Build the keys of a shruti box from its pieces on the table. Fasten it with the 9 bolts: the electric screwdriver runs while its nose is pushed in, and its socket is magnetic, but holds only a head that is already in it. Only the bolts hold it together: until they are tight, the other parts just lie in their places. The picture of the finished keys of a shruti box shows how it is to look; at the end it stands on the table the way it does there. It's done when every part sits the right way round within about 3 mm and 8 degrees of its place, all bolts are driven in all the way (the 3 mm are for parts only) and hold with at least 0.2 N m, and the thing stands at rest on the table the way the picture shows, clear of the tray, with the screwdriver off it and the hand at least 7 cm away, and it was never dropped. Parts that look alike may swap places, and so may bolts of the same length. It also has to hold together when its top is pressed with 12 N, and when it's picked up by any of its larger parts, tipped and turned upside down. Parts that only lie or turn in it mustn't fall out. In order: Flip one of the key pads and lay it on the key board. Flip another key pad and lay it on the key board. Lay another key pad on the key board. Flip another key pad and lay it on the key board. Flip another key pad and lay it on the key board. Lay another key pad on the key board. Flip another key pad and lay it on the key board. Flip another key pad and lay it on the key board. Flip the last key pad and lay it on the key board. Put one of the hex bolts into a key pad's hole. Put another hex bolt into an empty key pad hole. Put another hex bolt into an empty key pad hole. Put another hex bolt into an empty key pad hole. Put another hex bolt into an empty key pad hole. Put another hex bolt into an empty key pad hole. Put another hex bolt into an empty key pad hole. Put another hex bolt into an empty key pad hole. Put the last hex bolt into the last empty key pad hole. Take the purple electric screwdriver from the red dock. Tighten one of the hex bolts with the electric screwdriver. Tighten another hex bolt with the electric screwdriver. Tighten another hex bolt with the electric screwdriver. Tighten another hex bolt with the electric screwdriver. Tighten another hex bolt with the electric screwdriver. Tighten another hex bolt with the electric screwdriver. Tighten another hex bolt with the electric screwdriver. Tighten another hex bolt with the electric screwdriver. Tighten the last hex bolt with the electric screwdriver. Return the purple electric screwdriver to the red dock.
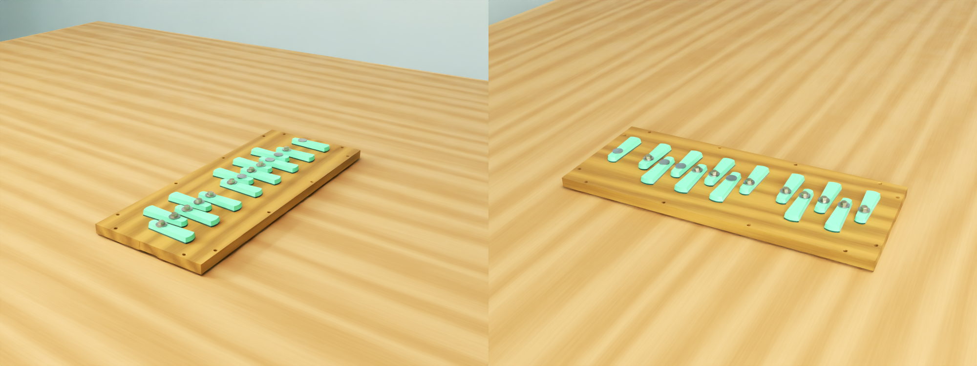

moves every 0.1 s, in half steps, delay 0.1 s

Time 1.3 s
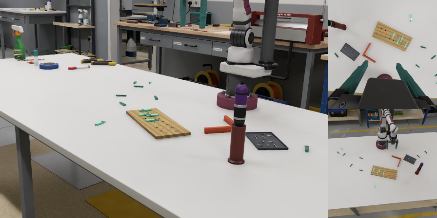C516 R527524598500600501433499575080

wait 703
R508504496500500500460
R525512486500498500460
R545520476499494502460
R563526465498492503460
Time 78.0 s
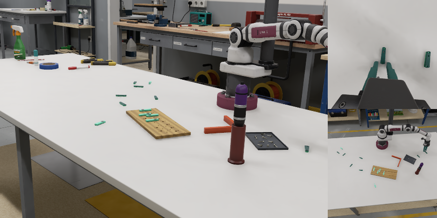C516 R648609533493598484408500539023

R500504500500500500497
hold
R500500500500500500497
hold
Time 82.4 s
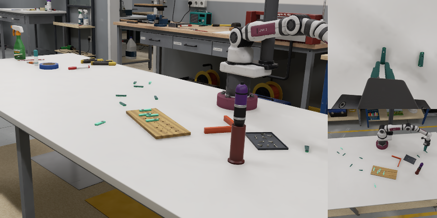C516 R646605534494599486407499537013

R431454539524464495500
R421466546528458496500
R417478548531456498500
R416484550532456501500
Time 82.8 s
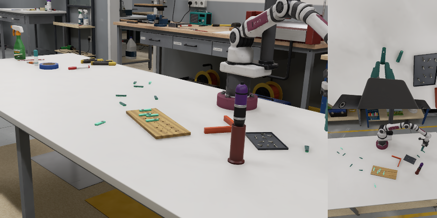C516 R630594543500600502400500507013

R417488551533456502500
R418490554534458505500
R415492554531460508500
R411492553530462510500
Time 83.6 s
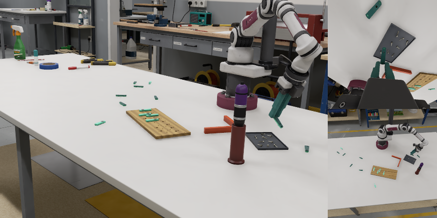C516 R591590564477589540413499451013

R416492550527468520500
R416492550526470519500
R413494550524472521500
R410498550524472525500
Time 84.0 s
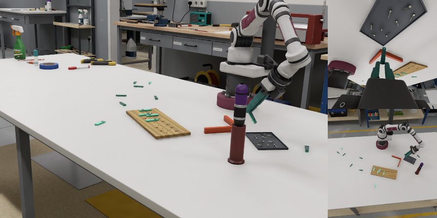C516 R572589574456576548426500432013

R410500550524474525500
R409502549521476526500
R409506549520476527500
R407508551520478527500
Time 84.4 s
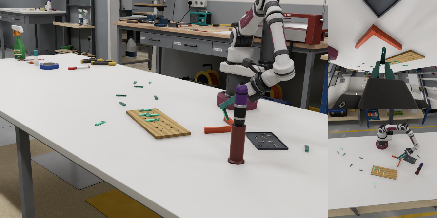C516 R552589585434558548441499420013

R409510552520482527500
R409512552517484528500
R406512552516486529500
R417516548515486526500
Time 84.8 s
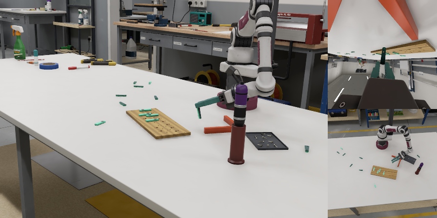C516 R532591596419537545451500413013

R442522534513488522500
R472526517510492517500
R511524496
R538520483499498502500
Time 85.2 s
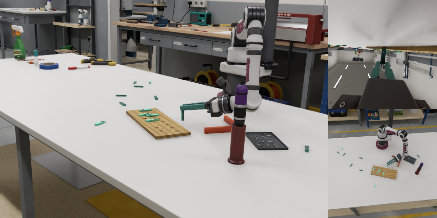C516 R522596602412521542457500410013

R543516479498498496500
R537512480496500489500
R532510484490500480500
R528508486485500474500
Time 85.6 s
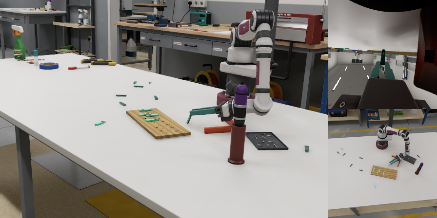C516 R530599598412524541458500409013

R522508487484500468500
R518510489485500466500
R516510489485500466500
R514508491482502467500
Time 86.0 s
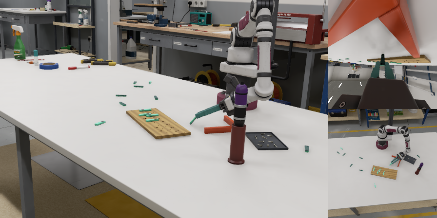C516 R535601595421550536458500409013

R513508492482502467500
R513510492485500466500
R510510493485500466500
R510510493484500468500
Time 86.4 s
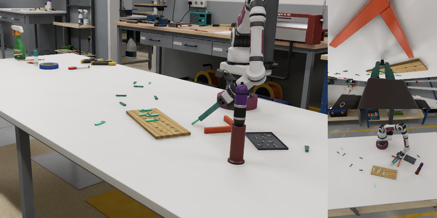C516 R538603593437572529458500409013

R512510494484500468500
R514510495483500465500
R512510494483500465500
R511512496484500468500
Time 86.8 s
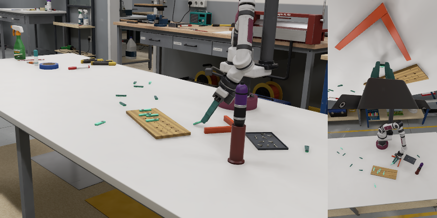C516 R541606592458589519458500409013

R511512498484502468500
R511510498485500469500
R508510496486500472500
R506510495489500474500
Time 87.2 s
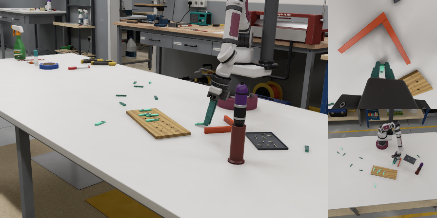C516 R543608592478597510458500409013

R505510496490500477500
R504508498490500483500
R501506498492500487500
R501506498496500489504
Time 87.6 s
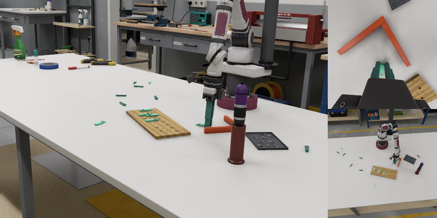C516 R544610591496600501458499409013

hold
R500502500498500499500
hold
R500502500500500500497
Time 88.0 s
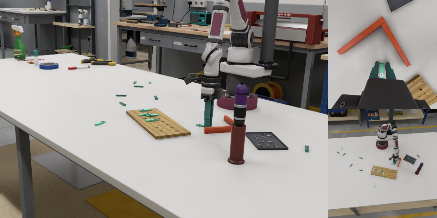C516 R544610591500600499458499409017

hold
hold
R500502500500500500497
hold
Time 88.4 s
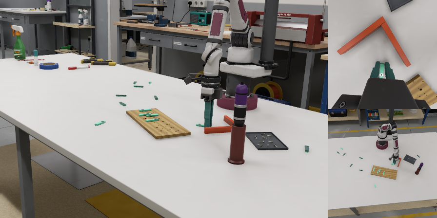C516 R544610591500600500458500409013

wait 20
R500500500500500500496
R500492500
R500480500
R498468499500498500500
R490460490500490500500
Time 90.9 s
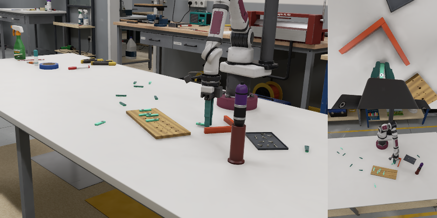C516 R544608591500600499457499410013

R472454477502474501500
R453456465502460501500
R438470456500448500500
R430486450500440500500
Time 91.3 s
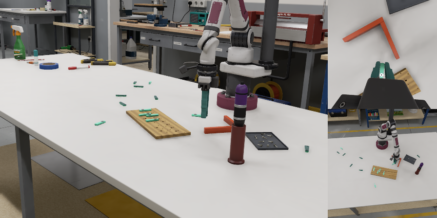C516 R539599586500600500475500403013

R427498448499438502500
R430508450498440503500
R439524457497448500500
R455538467497462500500
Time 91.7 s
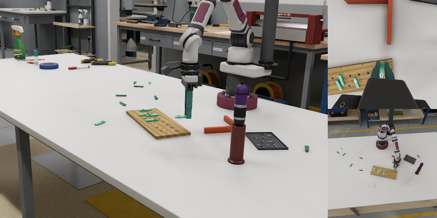C516 R523597575500600501520500402013

R476540479498480503500
R492532491498492503500
hold
R500504500
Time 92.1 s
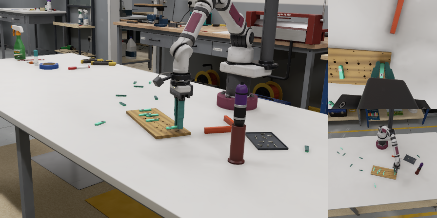C516 R517605570500600500538500408013

hold
hold
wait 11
R500504500
R500508503
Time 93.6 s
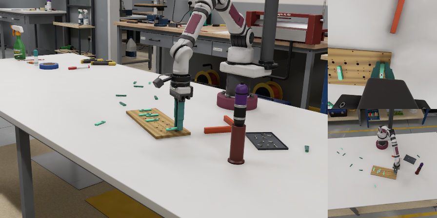C516 R517606570500600499538499408013

R499506502
R499504502
hold
R500502500
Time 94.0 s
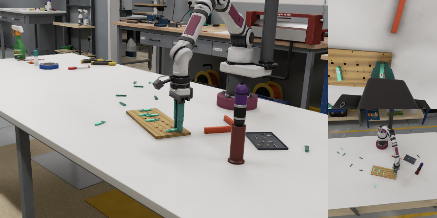C516 R517607570500600499538499408013

R498502499
R498502499500500500514
R500502500500500500511
hold
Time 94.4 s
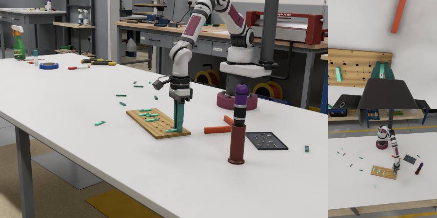C516 R517607570500600499538499408013

hold
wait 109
R500494500
R500486500
R508474496500506500500
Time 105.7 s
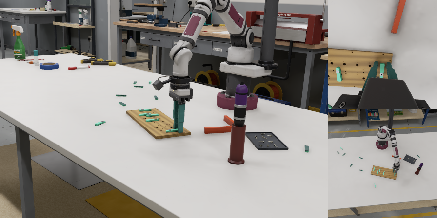C516 R517607570500600499538500408024

R517464490501514498500
R538464476501528498500
R563468459501546496500
R578474448501558496500
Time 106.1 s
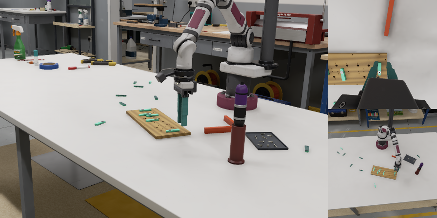C516 R520601568500600500531500405024

R582480446499564494500
R589486451498566493500
R595490456498568493500
R599492461498568493500
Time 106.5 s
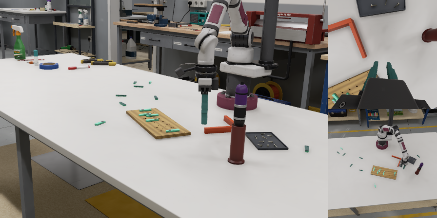C516 R540595557503600498480499402024

R601494465498566493500
R601498471498564493500
R601500475496564495500
R601498478495562494500
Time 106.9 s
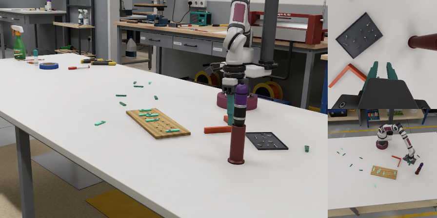C516 R559594550504600495440499420024

R597498480495558494500
R592502484495556496500
R588506488495556496500
R586508494495554496500
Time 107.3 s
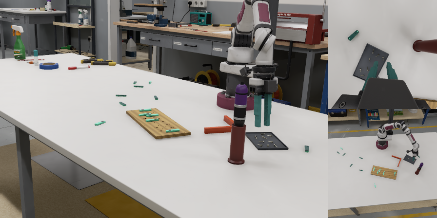C516 R583594546503599489408498460024

R584508498495552496500
R584512498497550498500
R583520499497548498500
R578530498496546499500
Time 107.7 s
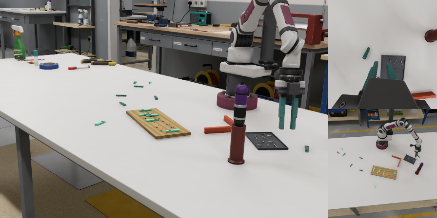C516 R600595545499599485400499495024

R570540500496542499500
R550544503497528498500
R526542505498514499500
R511528506498506499500
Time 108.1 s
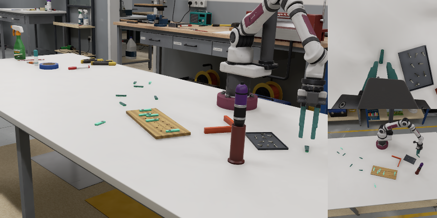C516 R617604545494599484404499529024

hold
hold
hold
hold
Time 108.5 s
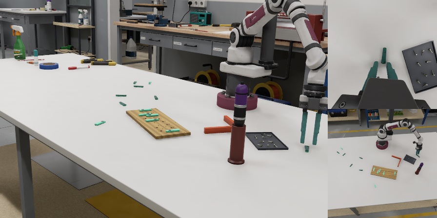C516 R618607546494598484405499531024

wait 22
R500502500
R497508500
R496512499
R497510500
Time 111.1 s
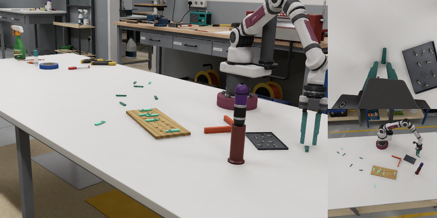C516 R618608546494598483405499531024

R499506502500500500497
R499504502500500500508
hold
R500502500500500500497
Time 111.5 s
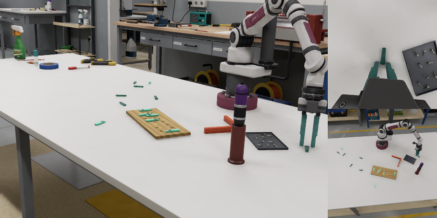C516 R617610546494598483405500531021

hold
hold
R500500500500500500497
hold
